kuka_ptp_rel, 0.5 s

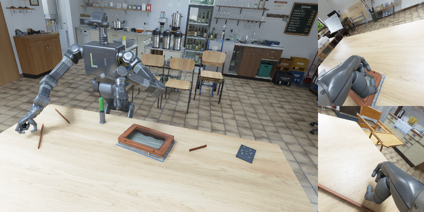R joints 49 22 -53 72 11 -82 95, 610 -218 35, 14 12 -98, 60 -80 -1, 15, tips 17 26 106, 17 68 107, 6 43 74, -10 40 66, -21 39 60. L joints 38 53 -28 128 35 -105 81, 442 298 225, 11 -16 -98, -78 -62 1, 14, tips 17 -27 106, 18 -68 107, 6 -44 74, -10 -40 66, -21 -39 59. Torso joints 312. Base. Camera 1384 745 779, -87 -17 -45, -23 97 7

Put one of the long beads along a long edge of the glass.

R: PTP_REL {A1 -0.37, A2 -0.55, A3 -0.03, A4 -1.31, A5 -0.67, A6 1.08, A7 0.74}
R: GRIP(15.5)
L: PTP_REL {A1 0.03, A2 -0.03, A3 -0.03, A4 -0.07, A5 -0.01, A6 0.02, A7 -0.03}
L: GRIP(14.5)
